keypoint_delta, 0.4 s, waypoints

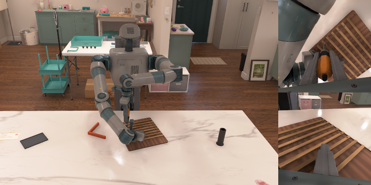R 45 985 1355, 37 46 81, 91 0 -41, 0. L -57 854 1319, 0 100 0, 24 0 97, 27. Base. Camera 1775, 1 45 89, 100 -3 0

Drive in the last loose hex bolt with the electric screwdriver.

R500502501500503499500503499 L498505500498501491503501510 B500500500
